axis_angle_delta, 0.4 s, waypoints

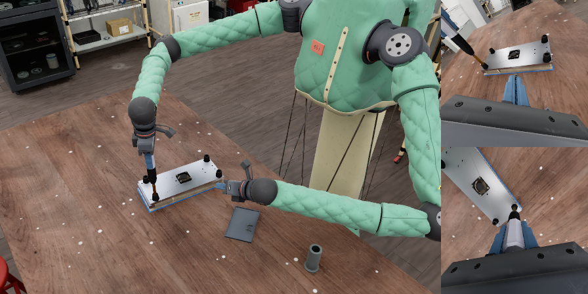R 852 -133 220, 0 0 -100, 55 83 0, 29. L 675 30 124, 17 -87 -46, -85 11 -52, 2. Base. Camera 1261 790 1061, -48 -62 -62, -79 61 0

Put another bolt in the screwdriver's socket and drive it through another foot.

right position: -0.1 0.1 -0.4; rotation: 0.61 0.79 -0.05 0.1; gripper: 1.9
left position: 0.8 -1.8 2.4; rotation: -0.63 0.72 0.29 35.5; gripper: 0.0
base: 0.0 0.0 0.0
